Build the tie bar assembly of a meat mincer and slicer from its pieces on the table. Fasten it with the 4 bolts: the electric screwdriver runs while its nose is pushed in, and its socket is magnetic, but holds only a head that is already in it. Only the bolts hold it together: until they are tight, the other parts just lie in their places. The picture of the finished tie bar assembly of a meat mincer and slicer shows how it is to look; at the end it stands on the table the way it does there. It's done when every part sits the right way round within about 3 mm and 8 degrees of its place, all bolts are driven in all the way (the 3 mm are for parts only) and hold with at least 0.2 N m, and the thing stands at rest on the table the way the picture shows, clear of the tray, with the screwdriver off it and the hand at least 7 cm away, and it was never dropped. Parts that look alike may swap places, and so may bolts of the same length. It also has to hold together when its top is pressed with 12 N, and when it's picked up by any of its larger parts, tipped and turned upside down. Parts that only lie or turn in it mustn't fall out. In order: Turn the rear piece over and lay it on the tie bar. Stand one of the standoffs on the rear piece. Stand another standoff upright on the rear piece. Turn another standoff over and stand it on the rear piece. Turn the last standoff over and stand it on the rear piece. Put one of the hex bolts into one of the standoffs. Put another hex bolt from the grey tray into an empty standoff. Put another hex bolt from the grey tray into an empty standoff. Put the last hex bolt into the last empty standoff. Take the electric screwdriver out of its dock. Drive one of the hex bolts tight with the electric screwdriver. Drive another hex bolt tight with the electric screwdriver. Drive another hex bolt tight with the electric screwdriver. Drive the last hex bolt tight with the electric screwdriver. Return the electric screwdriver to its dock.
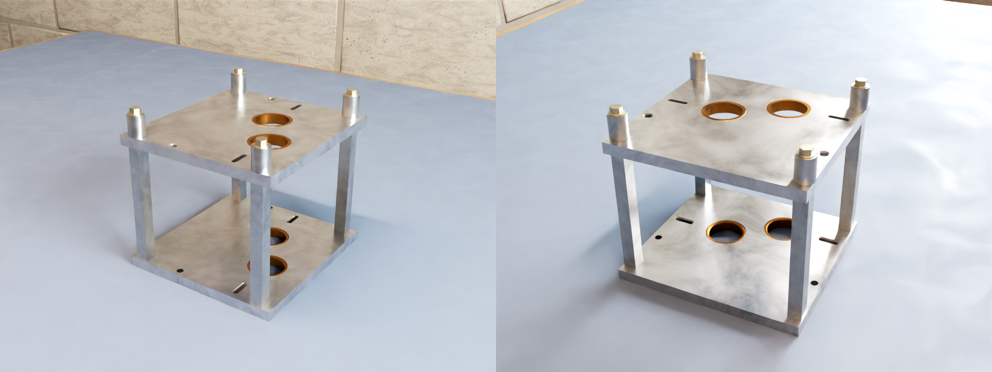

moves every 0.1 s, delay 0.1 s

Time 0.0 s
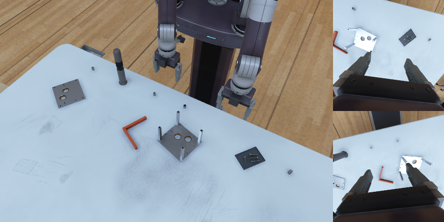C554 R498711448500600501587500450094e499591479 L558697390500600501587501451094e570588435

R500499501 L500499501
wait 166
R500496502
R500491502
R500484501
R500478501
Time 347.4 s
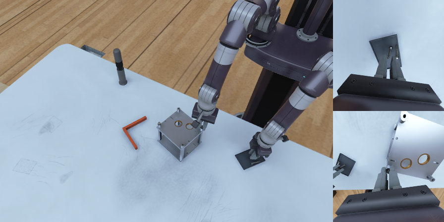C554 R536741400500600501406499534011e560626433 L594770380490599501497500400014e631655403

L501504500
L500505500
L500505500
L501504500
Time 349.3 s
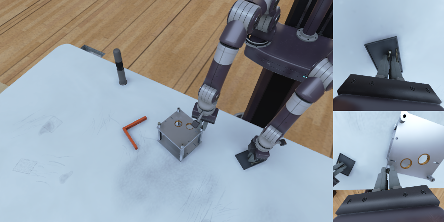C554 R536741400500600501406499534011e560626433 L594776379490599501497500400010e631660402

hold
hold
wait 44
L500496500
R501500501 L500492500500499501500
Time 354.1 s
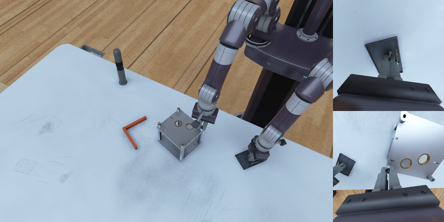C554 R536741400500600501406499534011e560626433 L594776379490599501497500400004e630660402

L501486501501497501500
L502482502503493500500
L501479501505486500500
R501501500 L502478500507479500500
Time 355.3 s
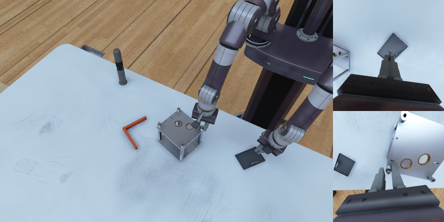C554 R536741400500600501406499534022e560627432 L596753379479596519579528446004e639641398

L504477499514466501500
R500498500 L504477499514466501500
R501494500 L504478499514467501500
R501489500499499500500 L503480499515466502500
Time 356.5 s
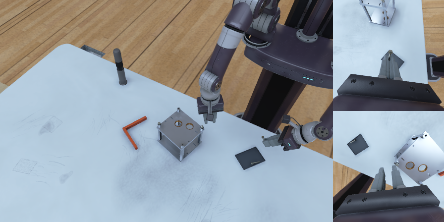C554 R544724398515599495404514477022e564615439 L596734377440577520551518584004e652631397

R527486494488462493500 L499501501502497501500
R529487495486463495500
R531488495484463496500
R532490494483464496500
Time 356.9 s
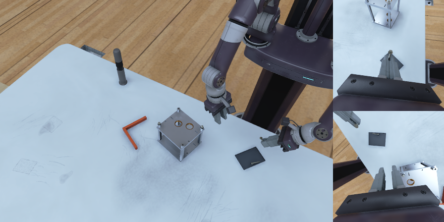C554 R556718395528595488432511427022e567612442 L595734377438576520547516586004e652632397

R531493494483464498500
R530495494481464499500
R529498494480465500500
R528500494479466501503
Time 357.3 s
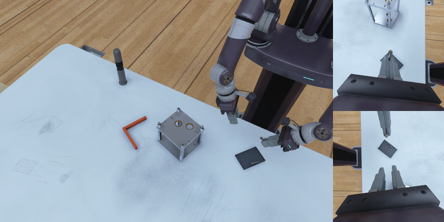C554 R567716392537591482472492404022e570612443 L595734377438576520548517586004e652632397

R526501493478467503500
R524503492477468504500
R522505492476469506496
R520507493475470507500
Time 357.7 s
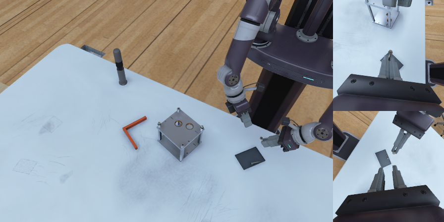C554 R579717388545585472526457414024e575615444 L595734377438576520548517586004e652632397

R517509492475471509500
R515510492476473510500
R513510494479477509500
R511511496483482508500
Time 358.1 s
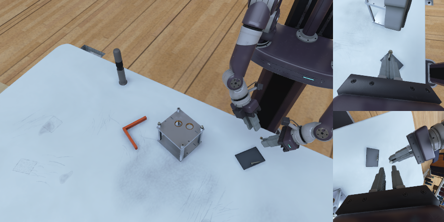C554 R586721385549579462562438451021e577621445 L595734377438576520548517586004e652632397

R508509497488489506500
R505507498493494503500
R502503500497497501500
hold
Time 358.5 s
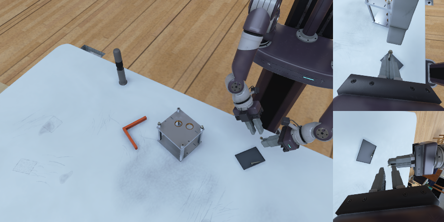C554 R589724383549576458572437470021e578624445 L595734377438576520548517586004e652632397

R501499501
hold
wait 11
R501500500
R502501500
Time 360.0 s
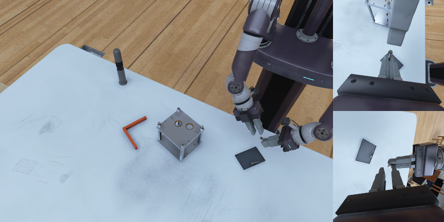C554 R589724383550576457572437472021e578625445 L595734377438576520548517586004e652632397

R503502499
R504504498
R506506497501499500500
R507507496
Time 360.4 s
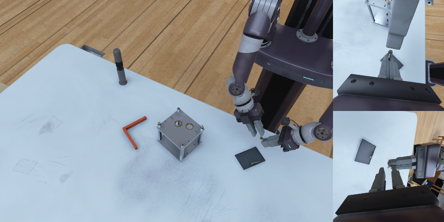C554 R590726382550576458572437471021e578626444 L595734377438576520548517586004e652632397

R506507495
R505506496
R504505498
R503503499
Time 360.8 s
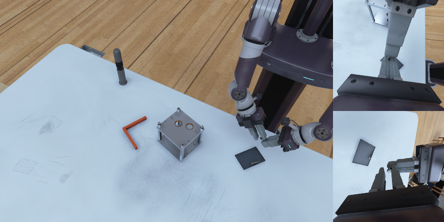C554 R593730380550576459572437472021e579629441 L595734377438576520548517586004e652632397

hold
hold
R500499500500500500479
hold
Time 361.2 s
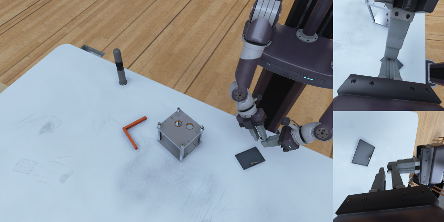C554 R593730380550576459572437472011e579629441 L595734377438576519548517586004e652632397

R500500501
hold
hold
hold
hold
hold
hold
hold
hold
R500499501500500500500
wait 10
L501499501500500500514
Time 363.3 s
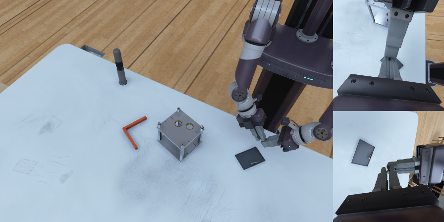C554 R593730380550576459572437472011e579629441 L595734377438576519548517586004e652632397

L501499501500500500512
hold
L500499501
hold
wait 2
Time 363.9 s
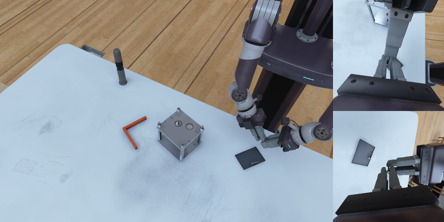C554 R593730380550576459572437471011e579629441 L595734377438576520548516586016e652632397

R499497502
R496495505500499501500
R489492509500497503500
R481490513501495505500 L501499500
R472490517502493508500 L504497499
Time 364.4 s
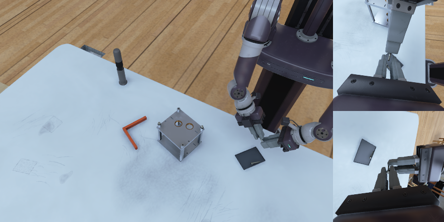C554 R589728382549577460575439474011e577626443 L595734377438576520548516586016e652632397

R464490521502492510500 L508495498499501500500
R458492523503492510500 L512494497498503499500
R455496525504494510500 L516493496497507498500
R454498525504497510500 L521493495494513495500
